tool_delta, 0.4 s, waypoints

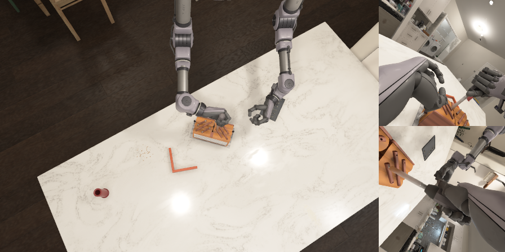R 160 1099 309, 49 25 -83, 85 8 52, 0, tips 63 97 78, 20 33 76, 5 29 63, -10 28 60, -27 40 71. L 278 1159 389, -96 16 -24, -23 7 97, 2, tips 15 -34 108, 22 -58 110, 5 -44 74, -11 -41 66, -27 -38 59. Base. Camera 1358, 0 96 29, 100 0 0

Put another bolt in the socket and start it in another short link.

R504501501t501498502i500501496m500502496r500502497l500500499 L500500500500500500499t500500500i500500500m500500500r500500500l500500500
